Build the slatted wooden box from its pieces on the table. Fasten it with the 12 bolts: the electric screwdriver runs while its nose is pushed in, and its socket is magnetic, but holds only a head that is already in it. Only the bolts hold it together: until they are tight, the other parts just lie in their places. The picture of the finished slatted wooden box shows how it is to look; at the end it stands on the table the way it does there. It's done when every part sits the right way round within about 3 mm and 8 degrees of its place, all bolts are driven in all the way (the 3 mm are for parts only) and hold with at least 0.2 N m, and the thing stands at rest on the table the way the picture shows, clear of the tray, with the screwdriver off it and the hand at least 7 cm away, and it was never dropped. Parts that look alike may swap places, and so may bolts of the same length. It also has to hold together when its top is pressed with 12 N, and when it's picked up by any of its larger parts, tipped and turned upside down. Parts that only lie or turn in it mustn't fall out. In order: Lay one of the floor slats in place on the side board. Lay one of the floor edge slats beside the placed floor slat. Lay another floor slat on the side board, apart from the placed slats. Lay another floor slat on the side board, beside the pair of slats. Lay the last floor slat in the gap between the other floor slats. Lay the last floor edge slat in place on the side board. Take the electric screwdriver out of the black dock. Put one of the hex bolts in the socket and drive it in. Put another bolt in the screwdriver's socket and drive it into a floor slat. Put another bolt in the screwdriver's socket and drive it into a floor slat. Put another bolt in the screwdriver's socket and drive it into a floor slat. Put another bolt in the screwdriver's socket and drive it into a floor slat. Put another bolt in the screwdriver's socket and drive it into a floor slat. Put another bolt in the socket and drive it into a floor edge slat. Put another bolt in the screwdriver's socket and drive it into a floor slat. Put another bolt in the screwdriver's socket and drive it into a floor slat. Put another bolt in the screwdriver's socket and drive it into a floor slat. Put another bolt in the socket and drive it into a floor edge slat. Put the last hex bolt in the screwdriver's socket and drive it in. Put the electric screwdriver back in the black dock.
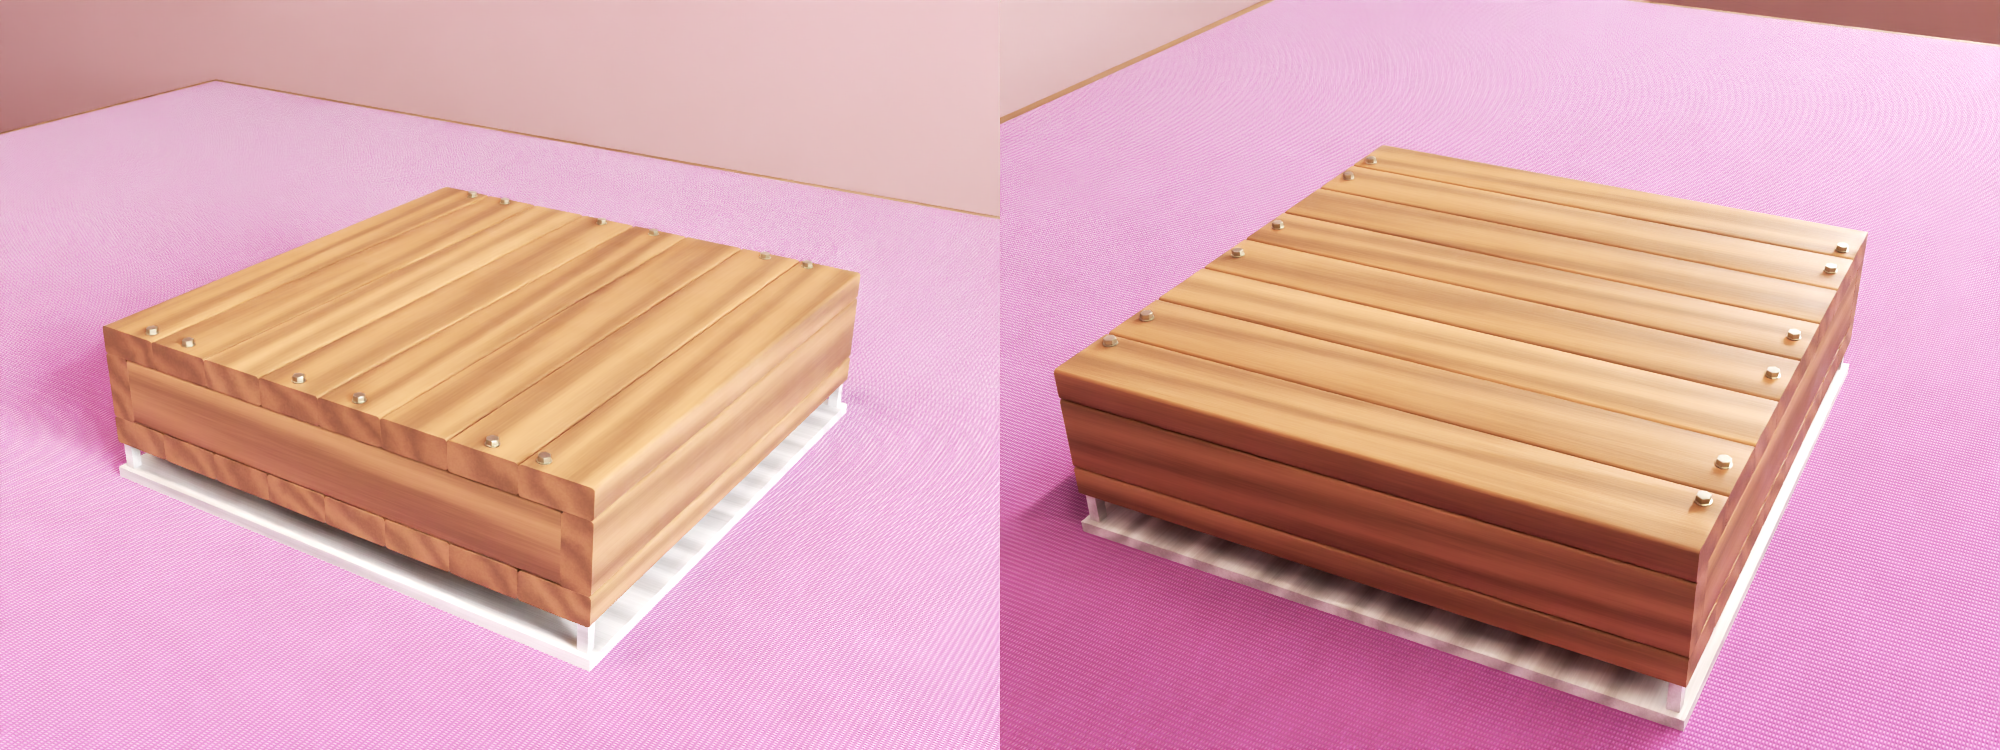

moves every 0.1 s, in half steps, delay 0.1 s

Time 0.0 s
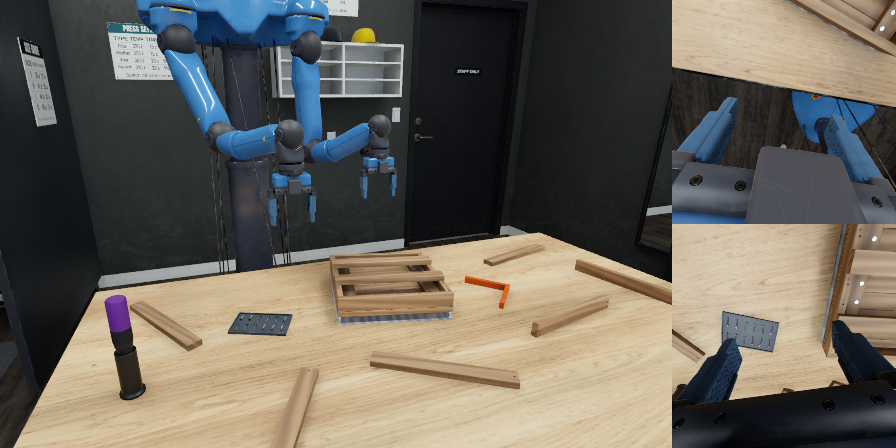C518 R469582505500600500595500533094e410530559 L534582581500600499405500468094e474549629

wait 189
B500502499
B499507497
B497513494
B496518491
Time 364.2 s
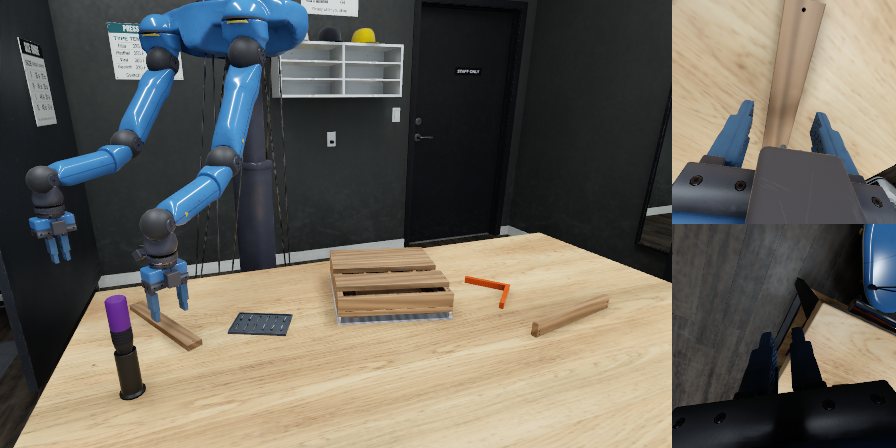C518 R301611509500600500559500580018e321537585 L395630465500600500436500423062e415546538

hold
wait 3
L500498500
hold
hold
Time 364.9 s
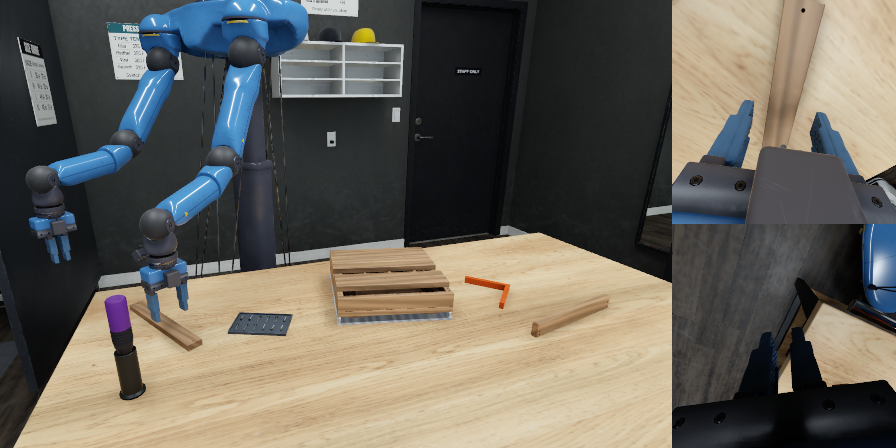C518 R301611509500600500559500580018e321537585 L395629465500600500436500423062e415546539

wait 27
L497502503
L486506512
L474512523
L462522531
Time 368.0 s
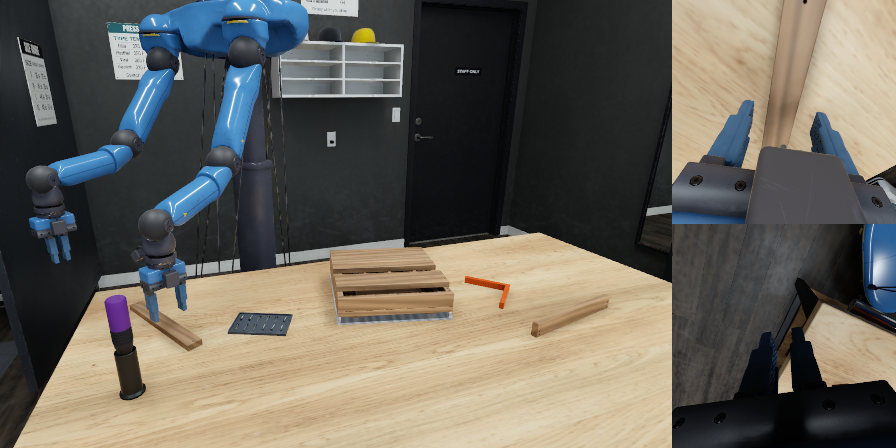C518 R301611509500600500559500580018e321537585 L392631468500600500436500423062e414547540

L461530533
L473532524
L487530513
L495522503
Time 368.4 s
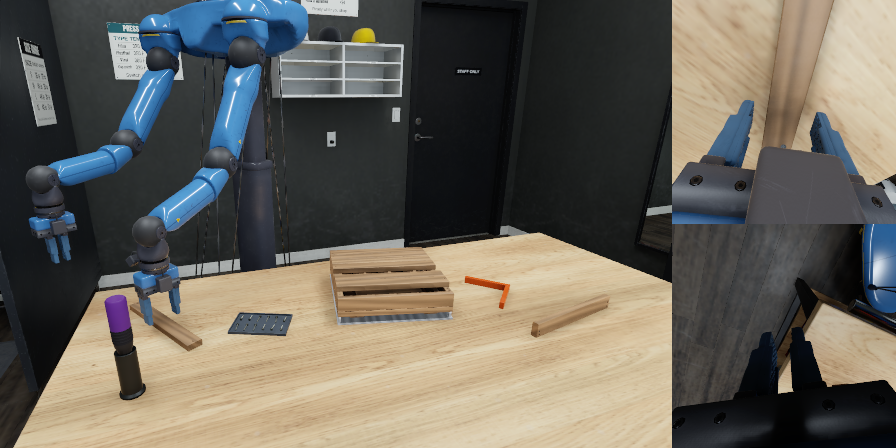C518 R301611509500600500559500580018e321537585 L386638473500600500436500423062e411547541

L498514499
L500506500
hold
hold
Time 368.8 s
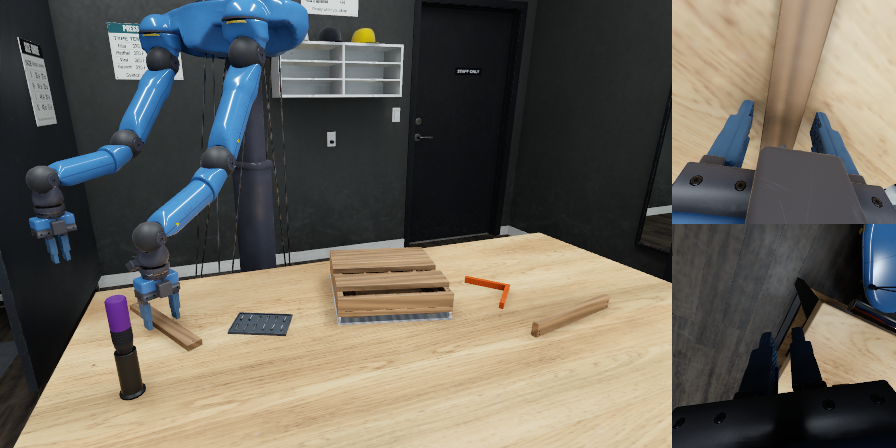C518 R301611509500600500559500580018e321537585 L386640473500600500436500423062e411546540

L502498501500500500460
L500500500500500500460
L500500500500500500460
hold
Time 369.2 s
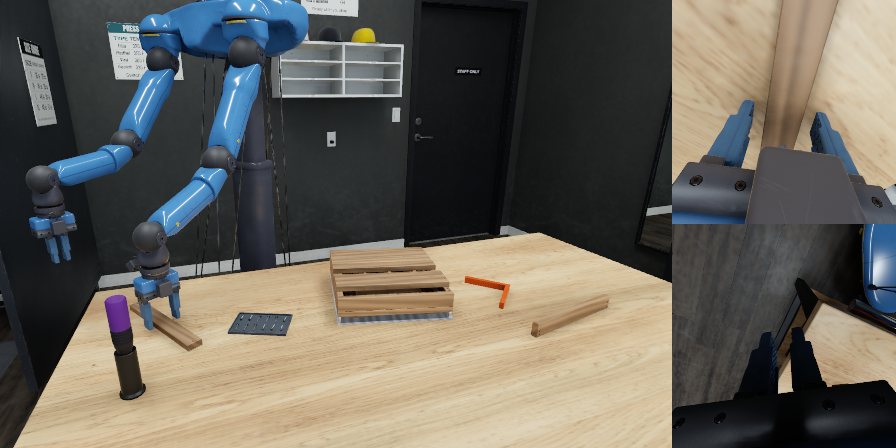C518 R301611509500600500559500580018e321537585 L386640473500600500436500423048e411546540

L500500500500500500460
L500500500500500500460
hold
hold
hold
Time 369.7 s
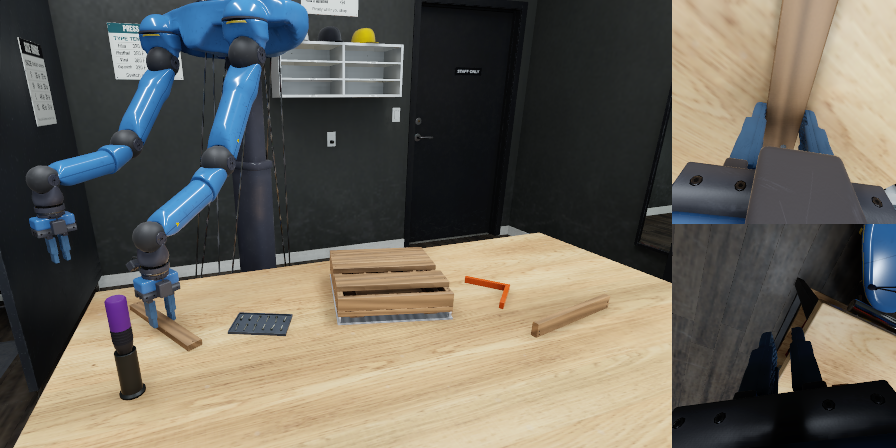C518 R301611509500600500559500580018e321537585 L386640473500600500436500423037e411546540

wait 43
R506500499500500497540 L500496500
R515502497498502493540 L502488501
R533506494494504485540 L502476501
R555510493489504476540 L502464501
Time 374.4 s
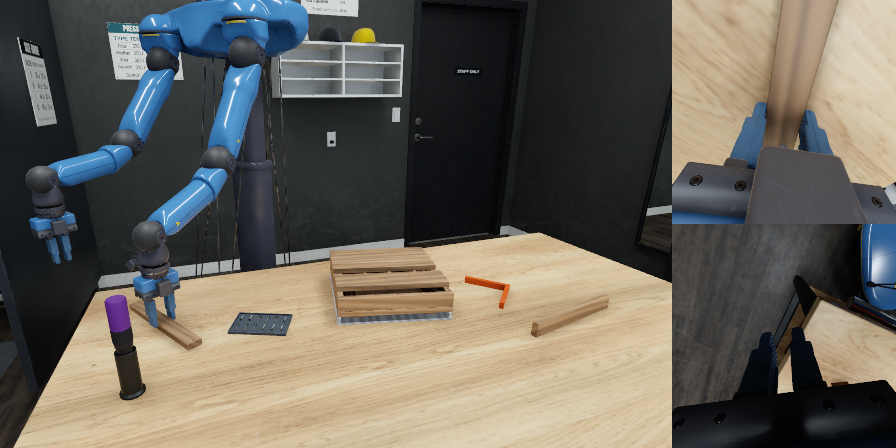C518 R304612508504600499560499580032e322538585 L386638473500600500436500423037e412547542

R573514492485506467531 L507458503501504506500
R587516493483508463500 L518456507499506514500
R596516492481508459500 L530460511497510523500
R599516492481508457500 L542466515494516533500
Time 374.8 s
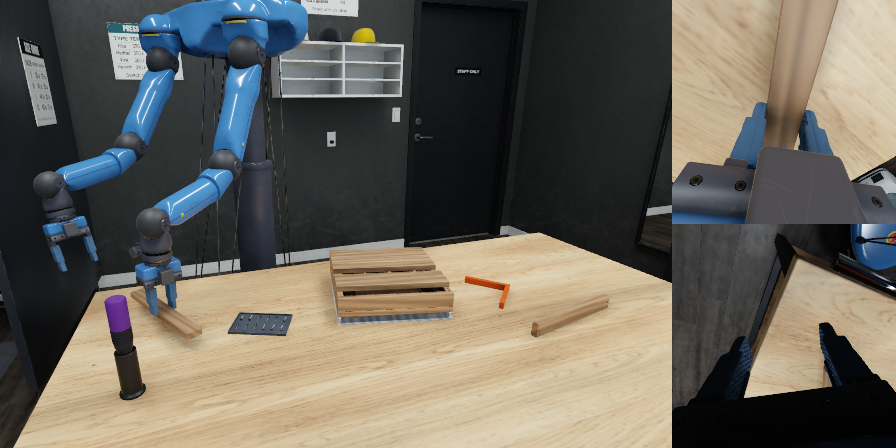C518 R321615506528595487563492577071e324542590 L388629474492600499434494425037e417552550

R597514491481508457500 L551470520493518541500
R594512491481508457500 L556472522493518543500
R587512493483508458500 L558472524494520546500
R577510493483506463500 L558472526492522548500
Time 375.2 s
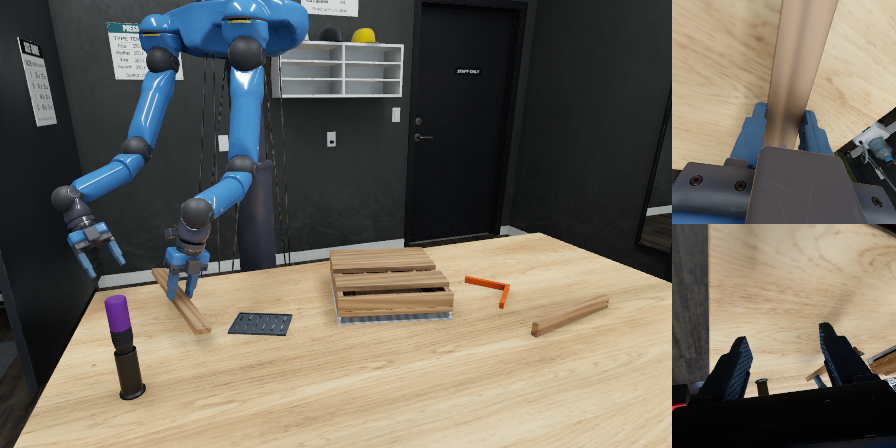C518 R342618504555579473563482575071e326545594 L400622478462592497430469436037e427556559

R560506492487506472500 L554472525493520543500
R541502494492504481500 L548472520493516538500
R522500498496502489500 L537476514495512529500
R508500499 L524484512498510519500
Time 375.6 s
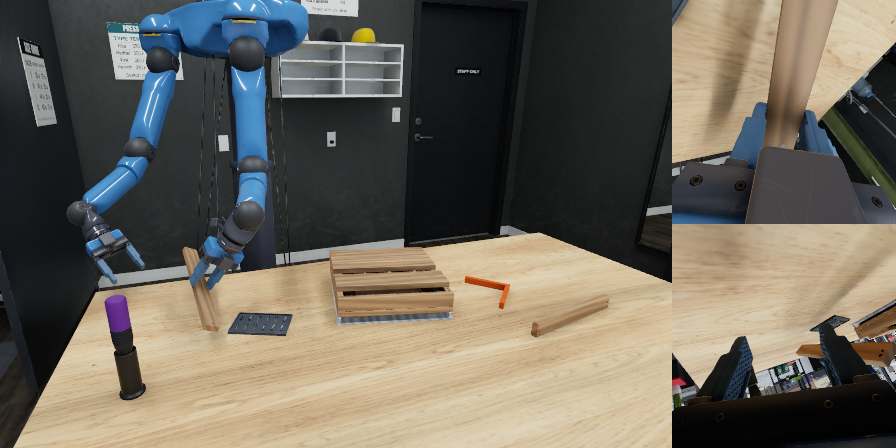C518 R353619503567565465562477575071e327545593 L411616483435576499436444448037e434556560

R500500500498500499500 L514492508498506512500
hold
hold
hold
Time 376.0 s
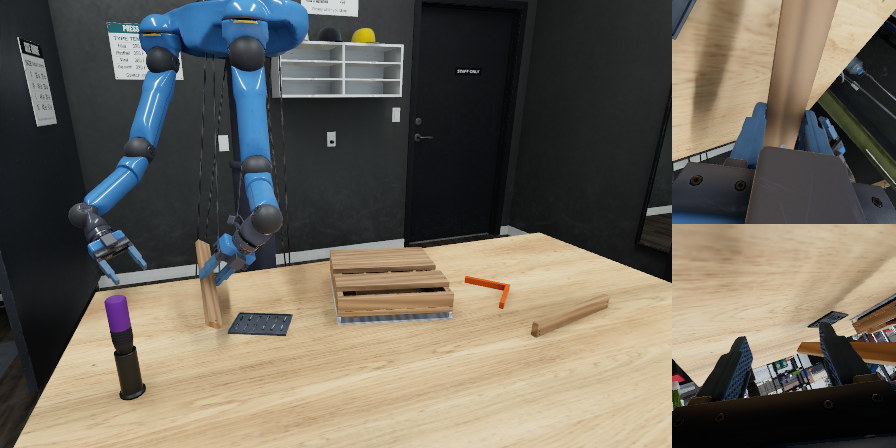C518 R354620503568564464562477575071e327544593 L414615484429571501438439451037e435556559

hold
L500498500
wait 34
L502498501
L510496503497504497500
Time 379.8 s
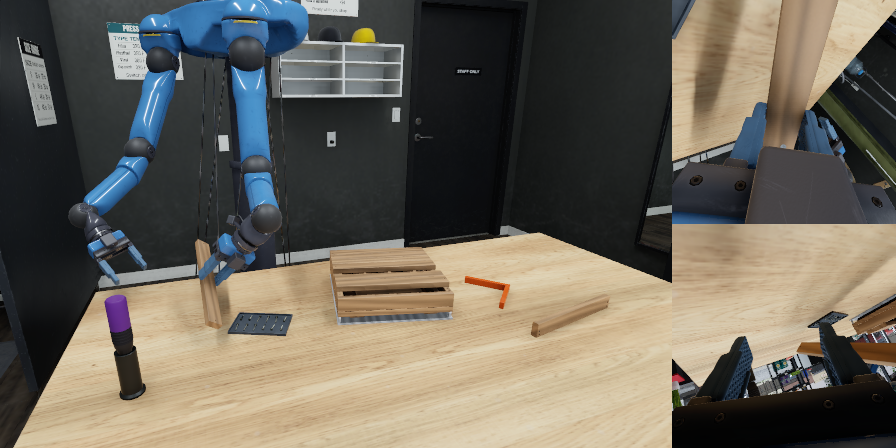C518 R354620503568564464562477575071e327544593 L414615484430571501438439451037e435556559

L525492507489508494500
R502498501 L545486511482516491500
L563480514477522487500
L580478515473528483500
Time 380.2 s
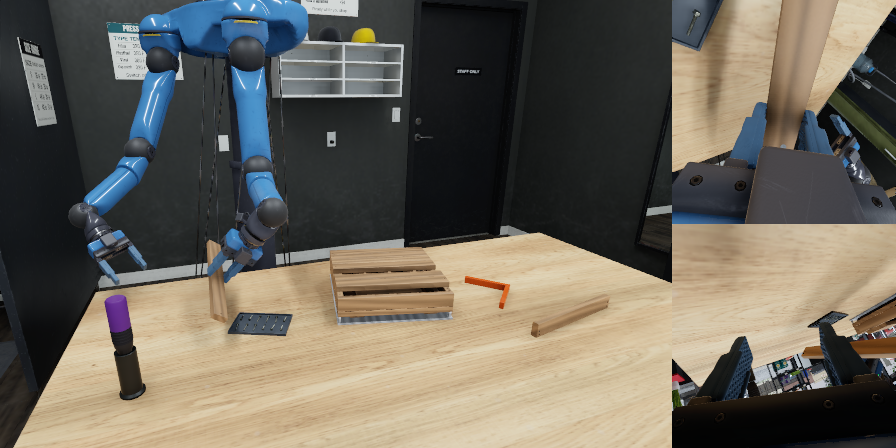C518 R354620503568564464562477575071e327545593 L423612486435576499429439466037e436556561

L591478517469532481500
L596478518471536479500
L597480519473538479500
L596482521475538480500
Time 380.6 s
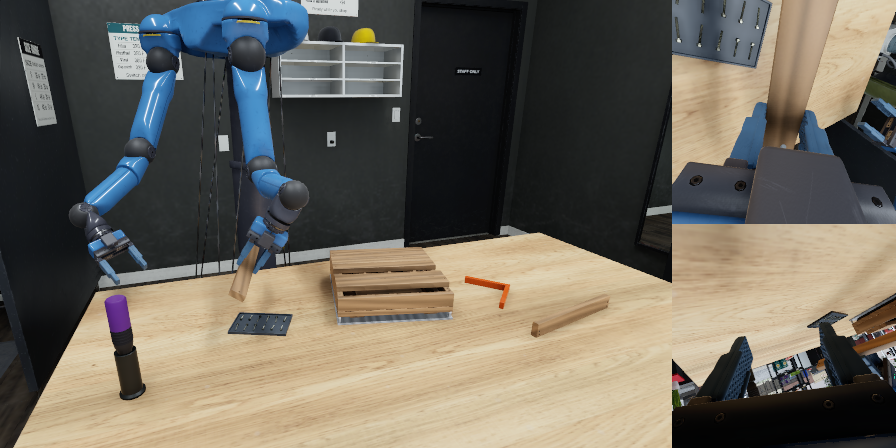C518 R354619503568564464562477575071e327545593 L444607490447584497415447500037e439556563

L596484521476540478500
R500500500 L598486522479542478500
L598488522482542478500
L598492522485542477500
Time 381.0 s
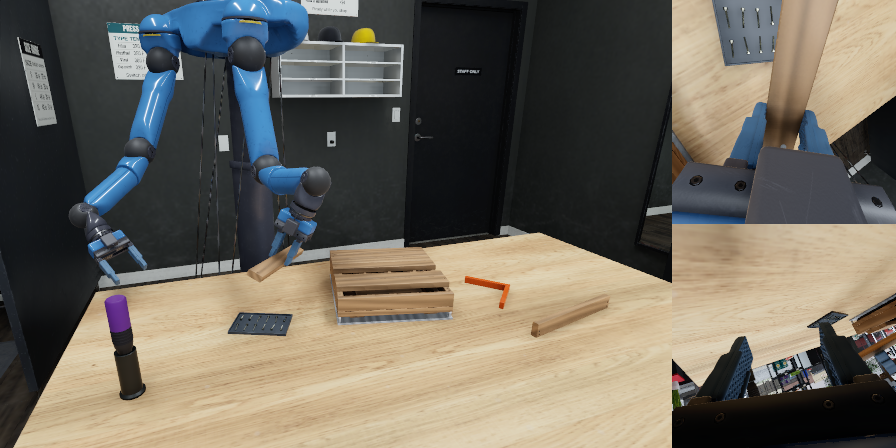C518 R354620503568564464562477575071e327544593 L468604496462592497415466539037e444555562

L599494520486544479500
L599496523489546481500
L601498525492548481500
L604500524495548481500
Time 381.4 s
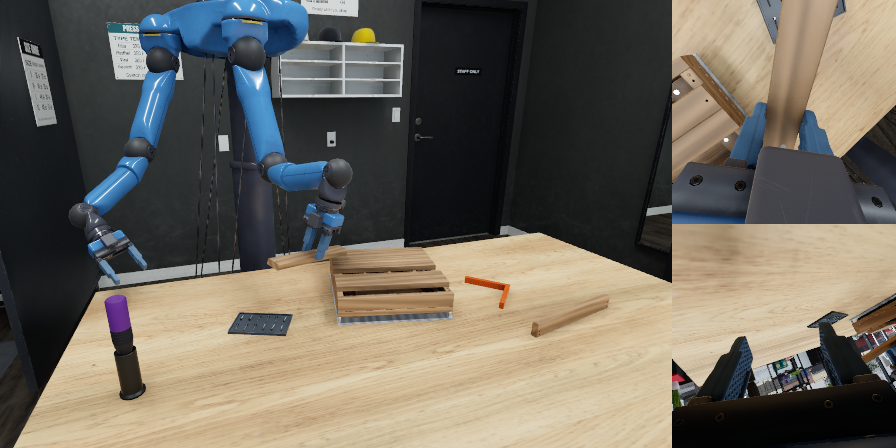C518 R354620503568564464562477575071e327544593 L487604500473596500427479566037e450553559

L604504524497548482500
L604506524500548484500
L603506521501548486500
L603508521503550487500
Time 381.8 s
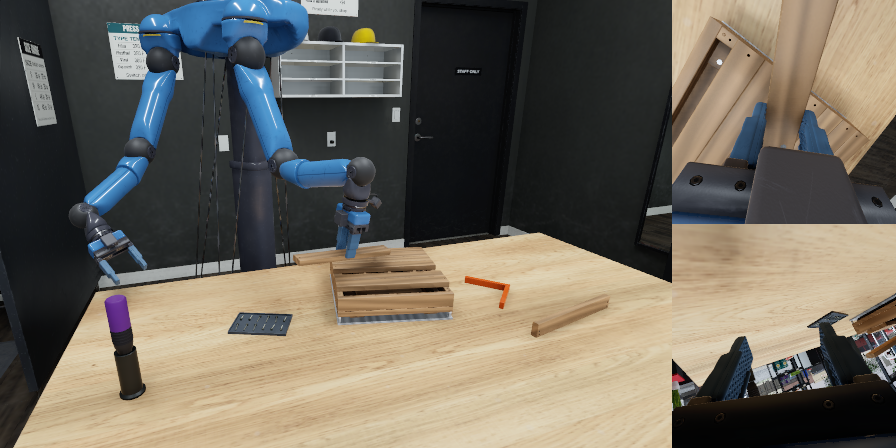C518 R354620503568564464562477575071e327544593 L510605505486599507454487588037e460549555

L602512523507548488500
L589512523508542491500
L575512519506536492500
L553510514505526494500
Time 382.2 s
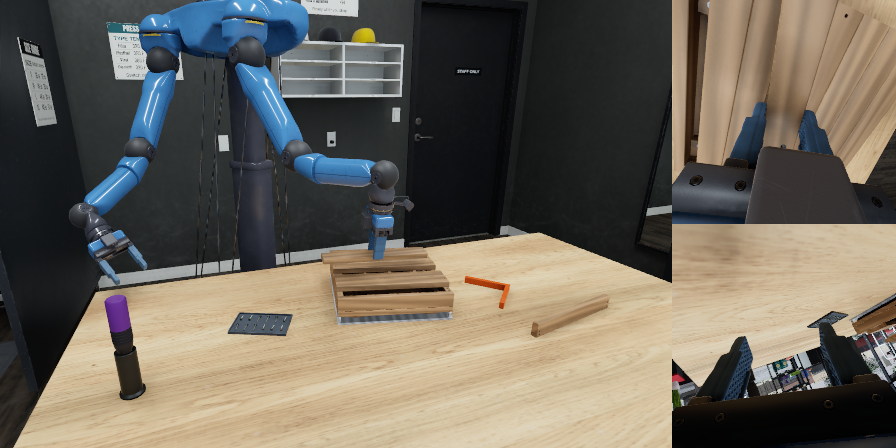C518 R354620503568564464562477575071e327544593 L530608510496599515484485597037e470542551

L529506508504516498500
L513502503501508498500
hold
hold
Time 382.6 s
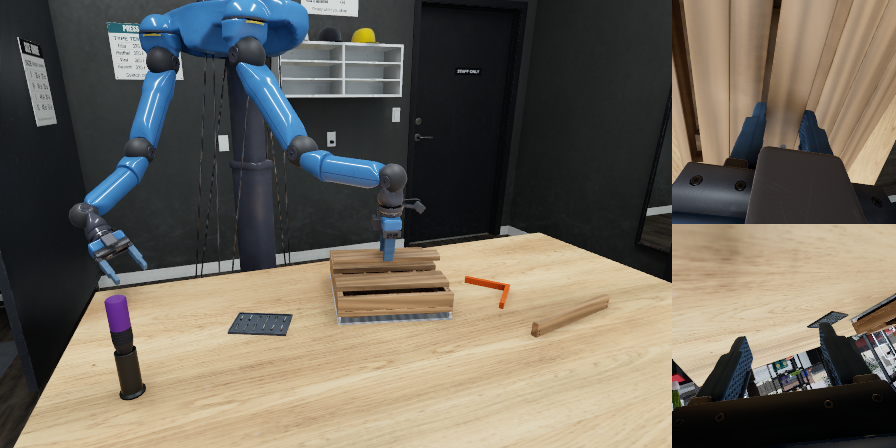C518 R354620503568564464562477575071e327544593 L534609511499599517491483598037e472540550

hold
hold
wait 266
L502508501
L503522503503500500500
